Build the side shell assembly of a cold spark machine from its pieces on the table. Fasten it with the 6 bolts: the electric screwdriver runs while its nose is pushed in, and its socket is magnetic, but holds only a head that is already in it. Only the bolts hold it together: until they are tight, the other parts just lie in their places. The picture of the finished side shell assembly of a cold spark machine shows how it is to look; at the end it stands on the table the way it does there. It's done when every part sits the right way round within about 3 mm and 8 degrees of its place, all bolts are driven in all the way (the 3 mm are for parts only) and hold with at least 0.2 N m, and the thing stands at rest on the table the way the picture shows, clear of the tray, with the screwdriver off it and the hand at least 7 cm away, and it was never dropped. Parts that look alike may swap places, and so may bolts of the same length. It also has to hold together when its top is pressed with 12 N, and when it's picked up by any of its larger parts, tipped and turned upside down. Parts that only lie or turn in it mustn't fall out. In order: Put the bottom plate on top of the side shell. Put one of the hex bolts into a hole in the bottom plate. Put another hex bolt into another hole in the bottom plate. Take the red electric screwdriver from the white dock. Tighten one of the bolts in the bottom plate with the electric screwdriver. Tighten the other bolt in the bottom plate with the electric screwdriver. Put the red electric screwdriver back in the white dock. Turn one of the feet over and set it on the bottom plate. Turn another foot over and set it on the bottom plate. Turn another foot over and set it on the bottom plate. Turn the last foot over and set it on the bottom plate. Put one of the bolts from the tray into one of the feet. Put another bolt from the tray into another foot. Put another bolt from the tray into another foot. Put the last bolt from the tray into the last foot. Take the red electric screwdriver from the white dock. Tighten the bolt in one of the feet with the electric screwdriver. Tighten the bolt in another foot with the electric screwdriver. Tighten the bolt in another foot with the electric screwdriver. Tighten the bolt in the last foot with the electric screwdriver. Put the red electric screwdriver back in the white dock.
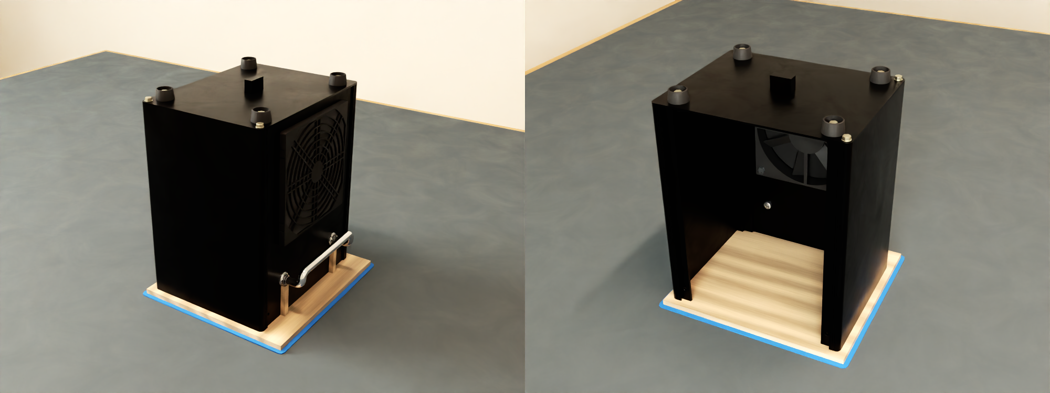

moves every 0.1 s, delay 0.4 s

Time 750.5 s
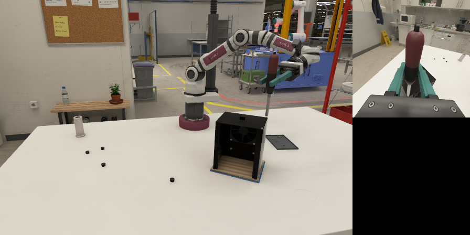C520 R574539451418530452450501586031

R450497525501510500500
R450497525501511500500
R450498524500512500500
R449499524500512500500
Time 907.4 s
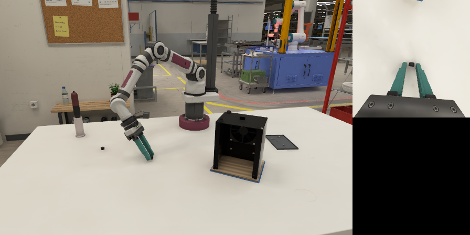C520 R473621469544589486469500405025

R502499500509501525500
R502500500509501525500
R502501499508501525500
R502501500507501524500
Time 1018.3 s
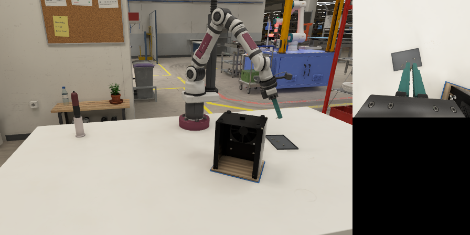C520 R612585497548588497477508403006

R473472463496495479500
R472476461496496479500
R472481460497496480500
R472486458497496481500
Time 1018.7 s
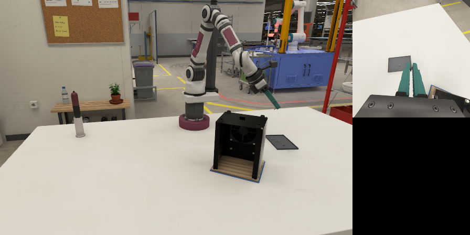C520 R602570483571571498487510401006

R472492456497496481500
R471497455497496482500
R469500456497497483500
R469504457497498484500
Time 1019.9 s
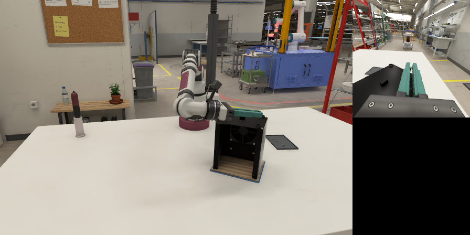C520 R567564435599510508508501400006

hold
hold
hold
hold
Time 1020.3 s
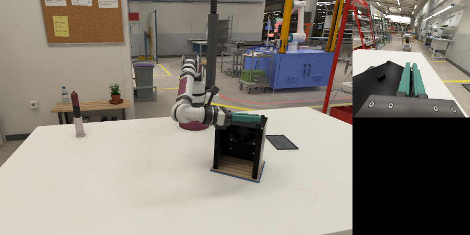C520 R567566435599510507507501400006

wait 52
R500500499501500499500
R500501499502500498500
R500502499502500497500
R499503499502500497500
R499503500502500498500
R500503500
R500503500
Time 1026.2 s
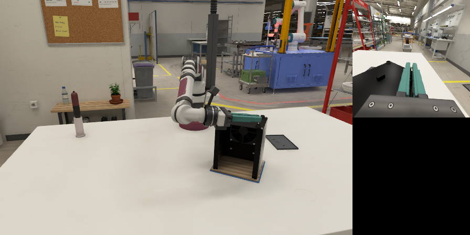C520 R567566435599508507507503400006

R500502500
R500502500
R500501499
hold
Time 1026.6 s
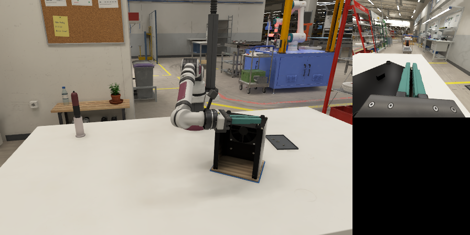C520 R567567434600505508507505400006

R501500500
R501500501
R500500501
R499500501
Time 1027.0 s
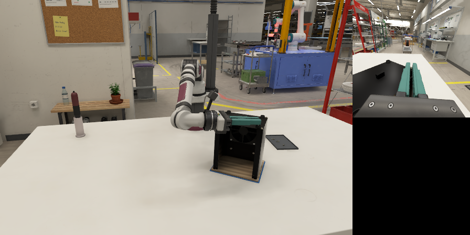C520 R567568434600505508507505400006

R498500500
R499500499
R501501499
R501502500
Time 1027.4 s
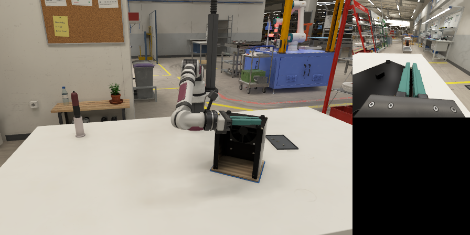C520 R567568435600505508507505400006

hold
R499501500
R500501500
R500501500
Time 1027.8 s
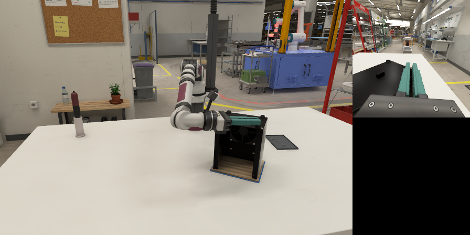C520 R567568434600505508507505400006

R500501500
hold
hold
hold
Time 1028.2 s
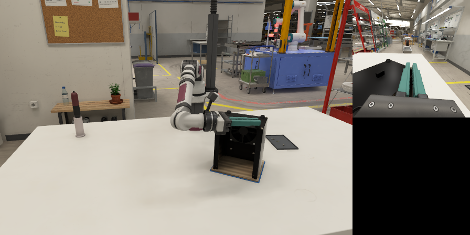C520 R567569434600505508507505400006

hold
hold
hold
hold
R500500500500500500514
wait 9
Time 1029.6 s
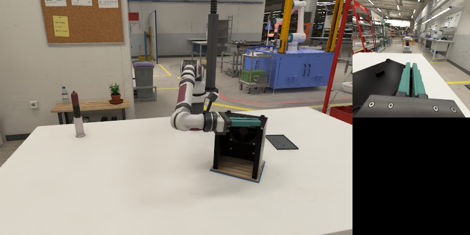C520 R567569434600505508507505400010

hold
hold
hold
hold
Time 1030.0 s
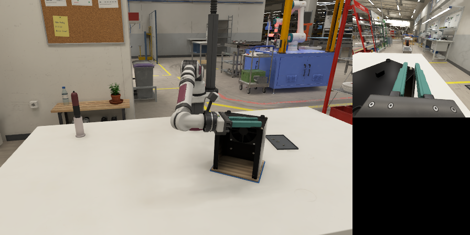C520 R567569434600505508507505400020

hold
hold
hold
hold
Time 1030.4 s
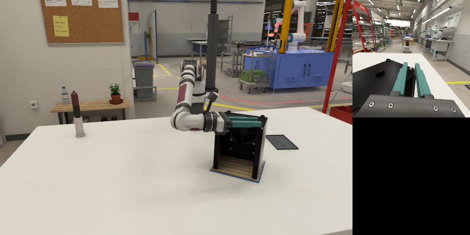C520 R567569434600505508507505400020

hold
hold
hold
hold
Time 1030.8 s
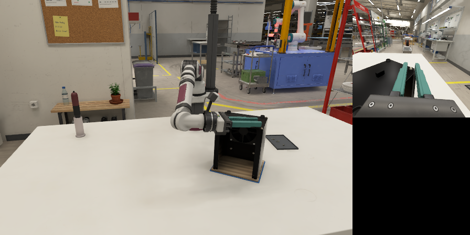C520 R567569434600505508507505400020

hold
hold
hold
hold
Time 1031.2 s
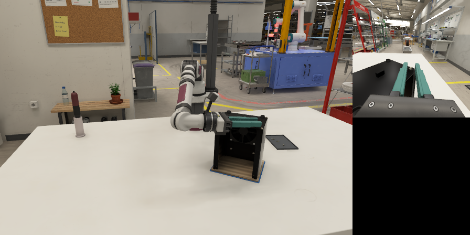C520 R567569434600505508507505400020

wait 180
R501494500
R502487501
R508484510503497504500
R516484521507495510500
R525487531510493515500
R530491538513491520500
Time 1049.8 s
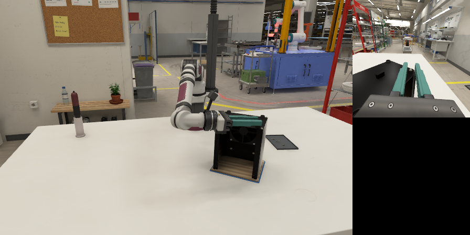C520 R567566435600505508507505400020

R530497539513490523500
R528501538511490525493
R527506538509491526500
R527511537508493527500
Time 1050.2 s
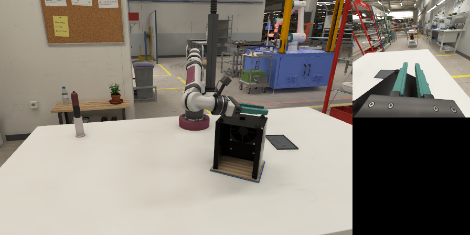C520 R577561447595524519514521403020

R527515537505494528504
R527519536502494529500
R525524535498495528500
R524527534495496527500
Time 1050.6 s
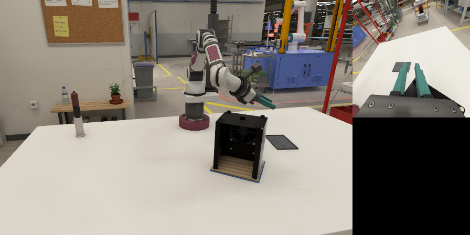C520 R589563463577554535513540409013

R522531532492497524500
R521534530489498520500
R521535528487499516500
R520536526486499513500
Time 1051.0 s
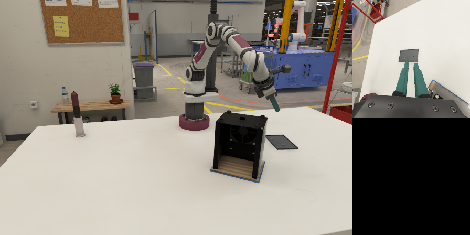C520 R600573479546581538502541409013

R520536526486498509500
R519537526486498505500
R519539525487499502500
R518539523489499500500
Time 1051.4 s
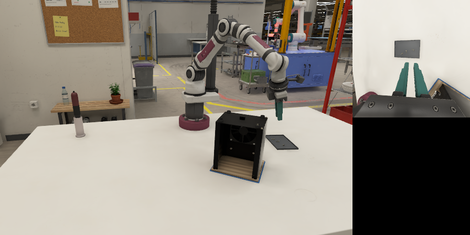C520 R609590491522595522496523403013

R515534519491499499500
R511529515494499498500
R506523509
R502516503
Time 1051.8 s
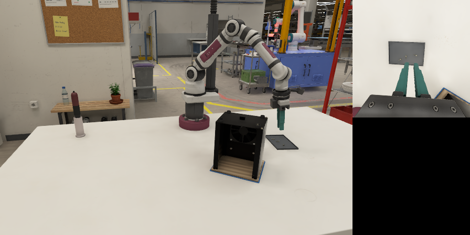C520 R617607502516599504498504400013

R500508501
hold
hold
R500500499
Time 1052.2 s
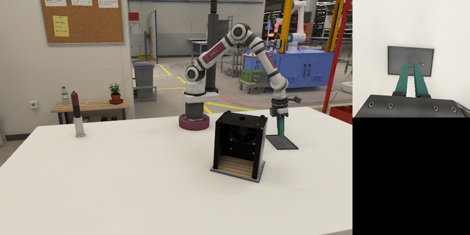C520 R621617506518598498499499400013

hold
hold
hold
hold
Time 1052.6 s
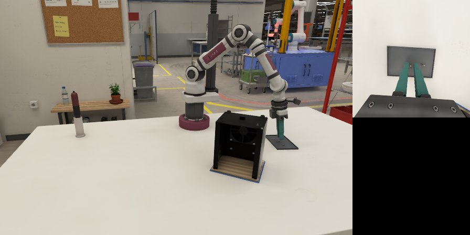C520 R621618506518598499499499400013

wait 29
R501503501
R501507501
R501509501
R500509501
R499506500499500500500
R499504500
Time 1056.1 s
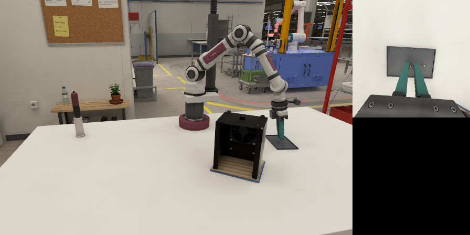C520 R621619506518598499499499400013

hold
hold
hold
hold
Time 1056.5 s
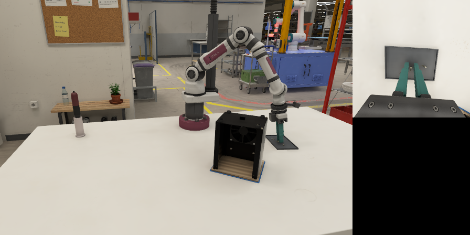C520 R621622506518598498499498400013

hold
hold
hold
R500500500500500500487
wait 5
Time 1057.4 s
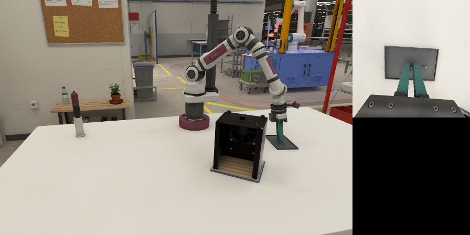C520 R621622506518598498499498400006

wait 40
R500499500
R500494500
R500487499
R493479497500501498500
R485473494499502496500
R478467491498502493500
R473464488497503489500
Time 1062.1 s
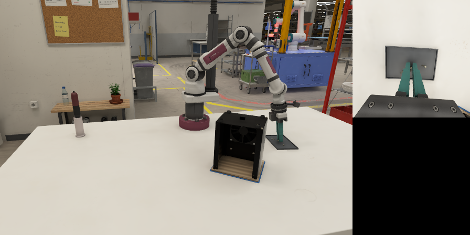C520 R621619506518598498499498400006

R471465486497504488500
R471468486497505488500
R472471488497505488500
R472473488496505487500
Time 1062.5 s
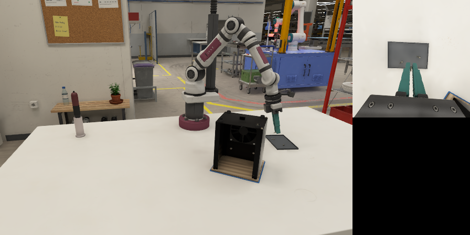C520 R612605503530595494495495400006

R471472488496505486500
R469469487496505485500
R467467484495506483500
R465467480495507481500
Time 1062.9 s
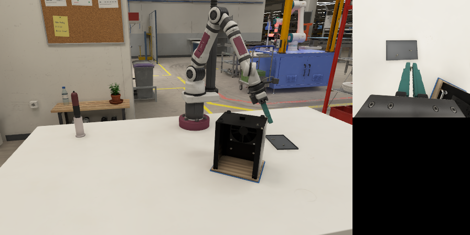C520 R600592497548587487487492401006

R464469477495507480500
R463471475494507480500
R462475472494508480500
R462480468494508479500
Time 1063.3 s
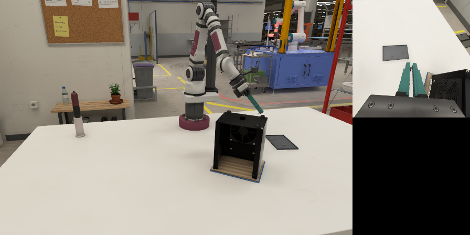C520 R586577490567570477476491403006

R462485465494507480500
R461489463494507481500
R461493462495507481500
R461496462495507482500
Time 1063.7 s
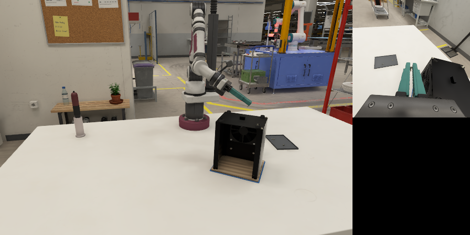C520 R570566479582545465463493407006

R462499462495507484500
R463501463496507486500
R469503468497506489500
R476505474498504492500
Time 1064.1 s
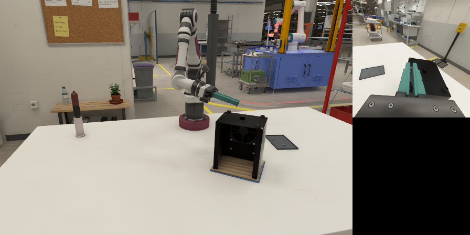C520 R554562463587518455454498411006

R486507484499503495500
R494509493
hold
R500502500
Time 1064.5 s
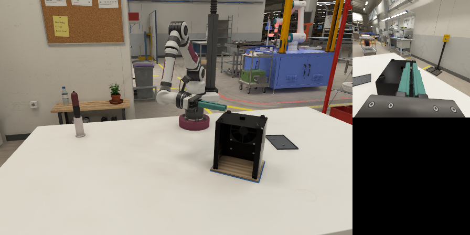C520 R541563449586501449449503414006

R500501500
hold
hold
hold
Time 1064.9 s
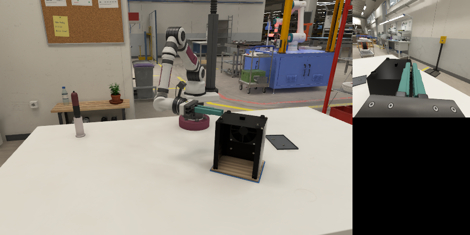C520 R539565447585500447447503415006

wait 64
R500501501
R500503501
R500504501
R500504500
R500504500
R500503500
